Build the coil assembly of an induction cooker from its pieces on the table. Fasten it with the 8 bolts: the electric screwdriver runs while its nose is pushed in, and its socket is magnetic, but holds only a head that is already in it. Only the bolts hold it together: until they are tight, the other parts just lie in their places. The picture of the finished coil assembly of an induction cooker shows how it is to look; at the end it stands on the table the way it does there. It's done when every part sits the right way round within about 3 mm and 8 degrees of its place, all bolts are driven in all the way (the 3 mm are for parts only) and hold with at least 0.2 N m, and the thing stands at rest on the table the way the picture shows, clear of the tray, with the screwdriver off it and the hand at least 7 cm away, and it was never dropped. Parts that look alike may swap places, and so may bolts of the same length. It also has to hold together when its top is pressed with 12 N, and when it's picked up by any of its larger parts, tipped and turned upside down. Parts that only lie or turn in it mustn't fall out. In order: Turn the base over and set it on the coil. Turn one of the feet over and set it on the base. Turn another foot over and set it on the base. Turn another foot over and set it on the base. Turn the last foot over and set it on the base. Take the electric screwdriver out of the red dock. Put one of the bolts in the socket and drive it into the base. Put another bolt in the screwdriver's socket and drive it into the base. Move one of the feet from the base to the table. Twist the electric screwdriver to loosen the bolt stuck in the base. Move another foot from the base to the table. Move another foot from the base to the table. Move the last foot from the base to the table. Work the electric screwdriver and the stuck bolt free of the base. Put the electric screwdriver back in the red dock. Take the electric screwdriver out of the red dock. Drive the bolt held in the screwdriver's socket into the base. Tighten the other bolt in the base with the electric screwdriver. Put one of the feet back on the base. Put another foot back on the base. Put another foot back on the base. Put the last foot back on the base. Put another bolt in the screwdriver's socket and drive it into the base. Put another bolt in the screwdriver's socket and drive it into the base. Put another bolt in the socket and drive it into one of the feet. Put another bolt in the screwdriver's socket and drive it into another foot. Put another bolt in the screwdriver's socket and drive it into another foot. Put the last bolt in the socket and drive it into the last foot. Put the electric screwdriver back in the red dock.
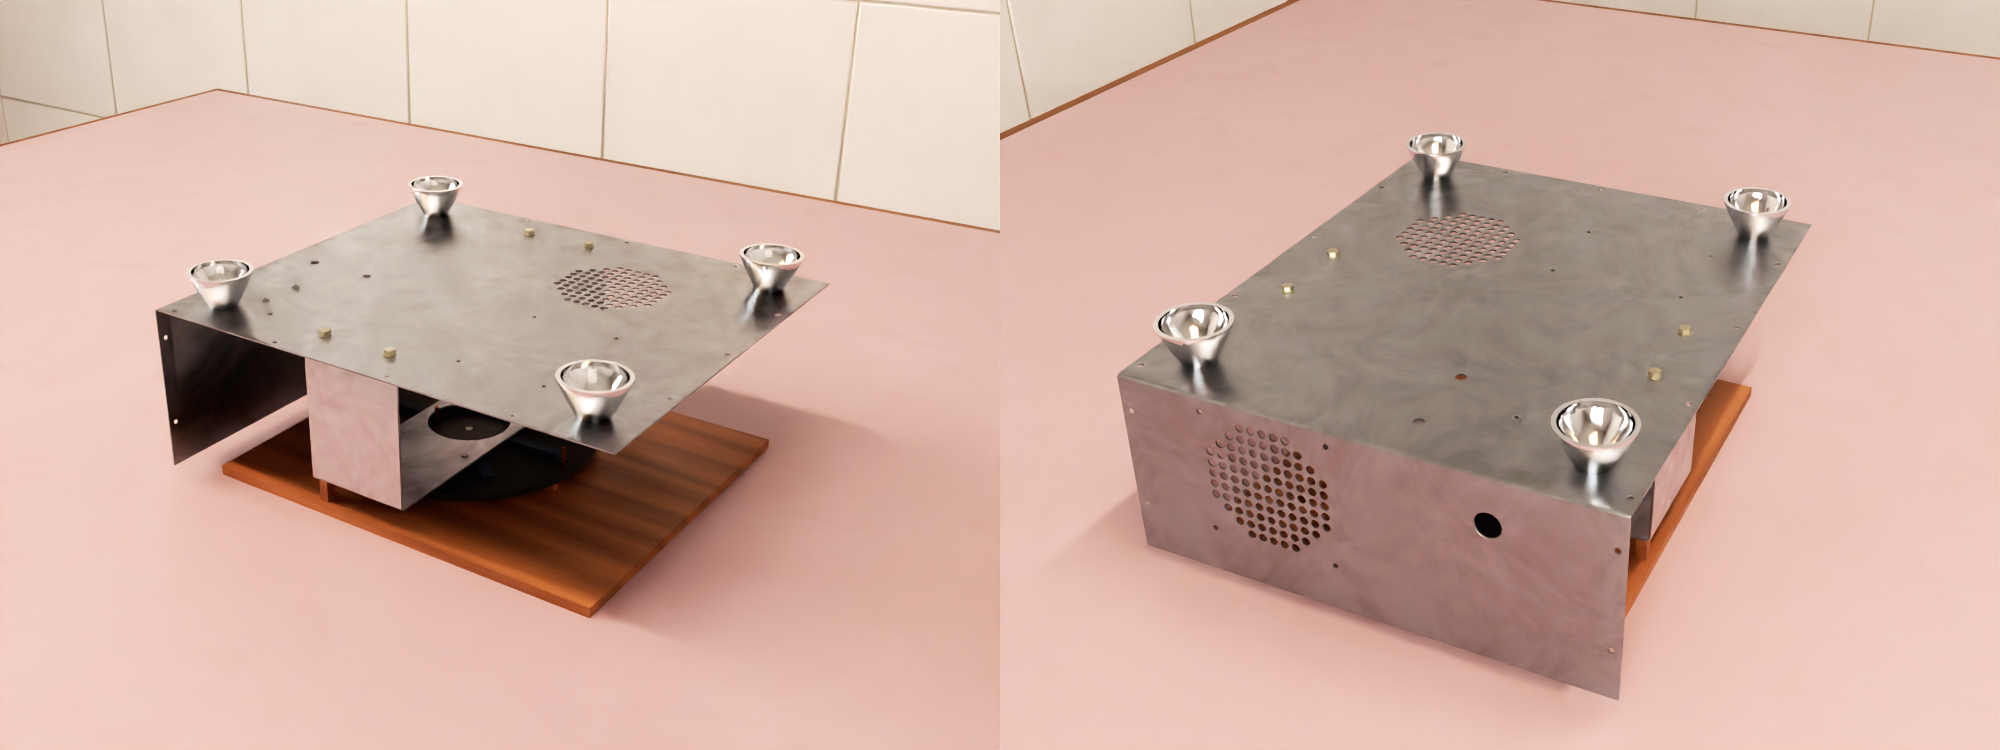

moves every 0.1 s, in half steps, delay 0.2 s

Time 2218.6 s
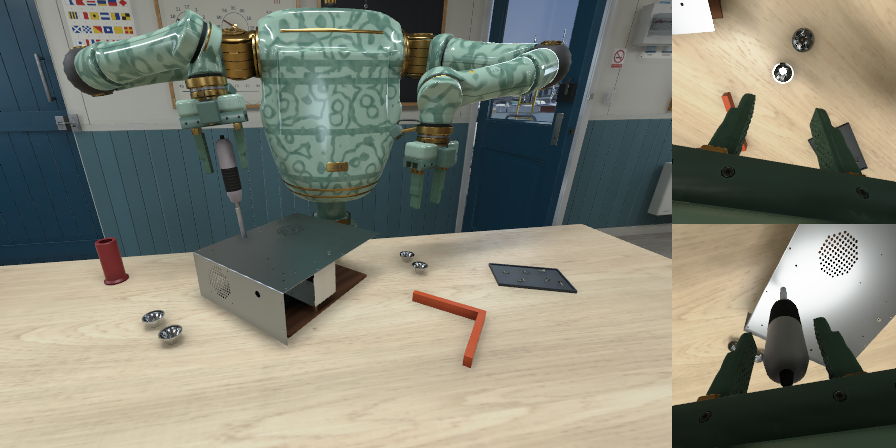C521 R449529400510599500598490514056e376483427 L548551411498600503580500559054e614482439

hold
hold
hold
hold
hold
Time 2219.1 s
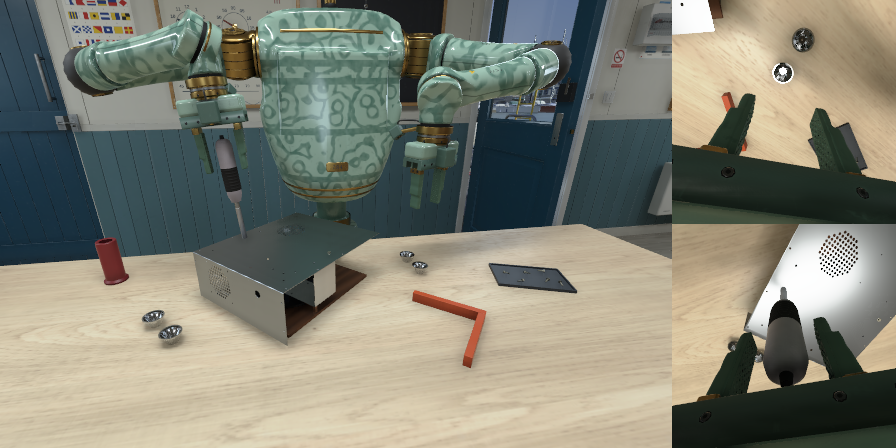C521 R449529400510599500598490514056e376483427 L548551411498600503580500559054e614482439

hold
hold
hold
hold
hold
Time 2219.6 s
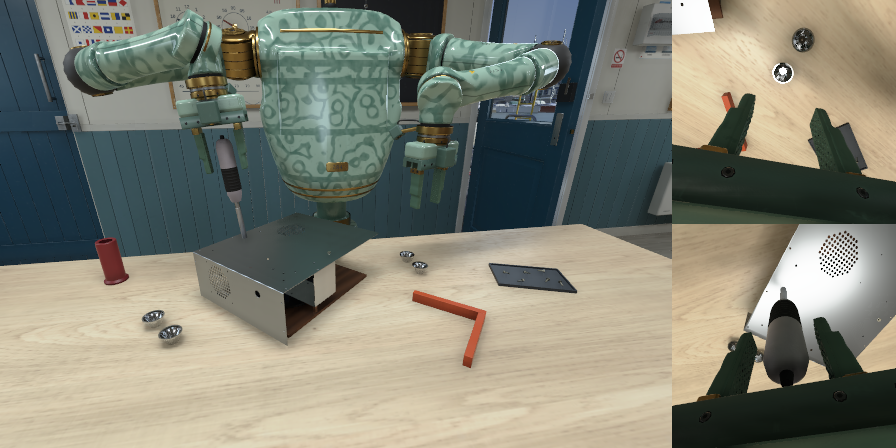C521 R449529400510599500598490514056e376483427 L548551411498600503580500559054e614482439

hold
hold
hold
hold
hold
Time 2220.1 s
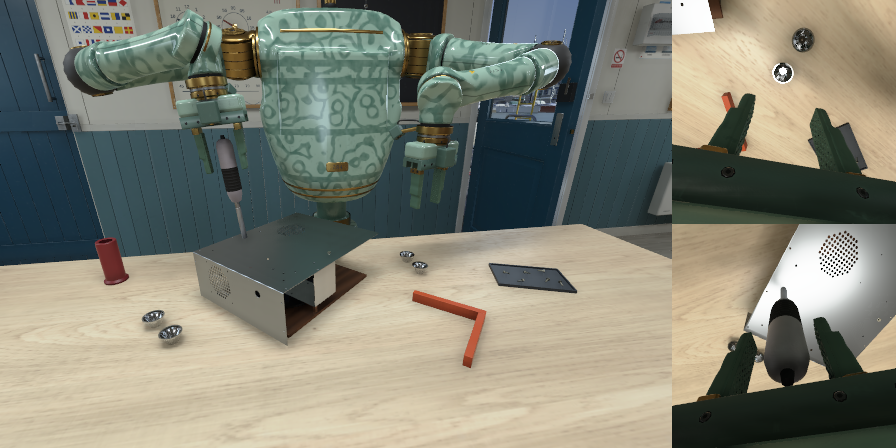C521 R449529400510599500598490514056e376483427 L548551411498600503580500559054e614482439

hold
hold
hold
hold
hold
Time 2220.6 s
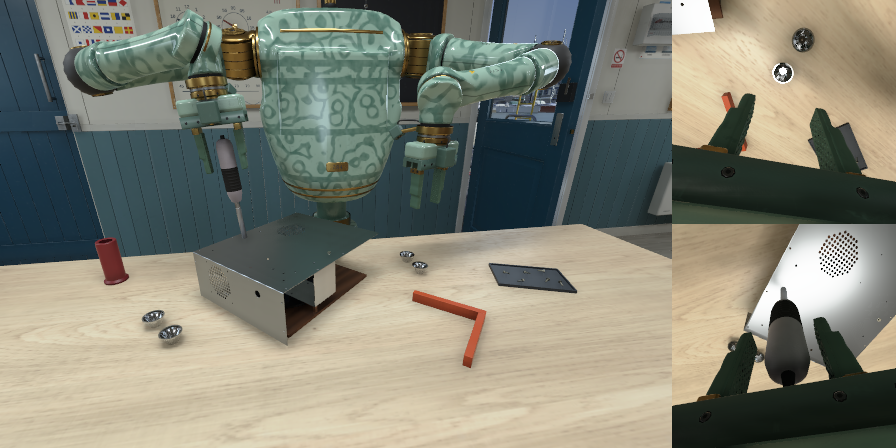C521 R449529400510599500598490514056e376483427 L548551411498600503580500559054e614482439

hold
hold
hold
hold
hold
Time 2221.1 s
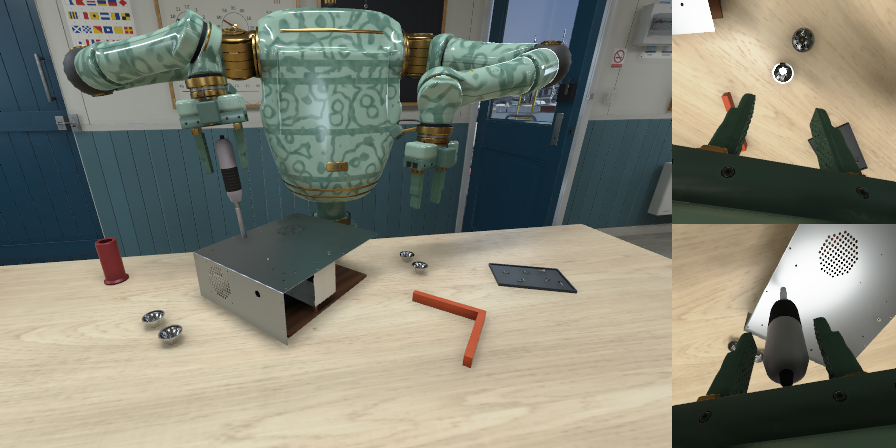C521 R449529400510599500598490514056e376483427 L548551411498600503580500559054e614482439

hold
hold
hold
hold
hold
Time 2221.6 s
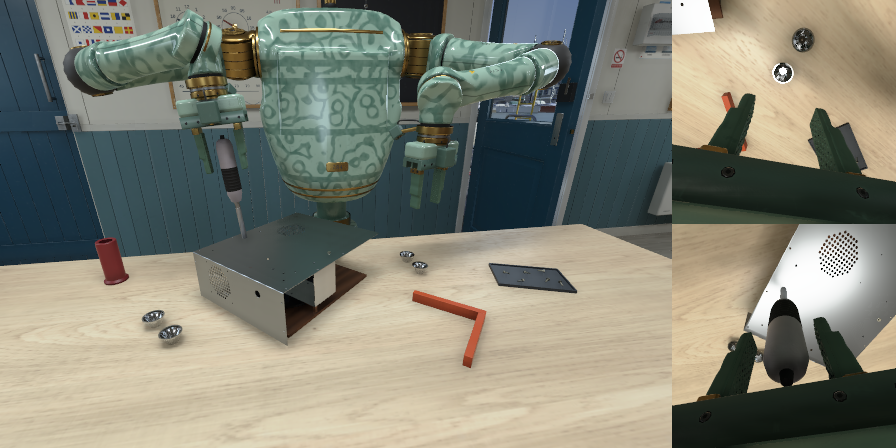C521 R449529400510599500598490514056e376483427 L548551411498600503580500559054e614482439

hold
hold
hold
hold
hold
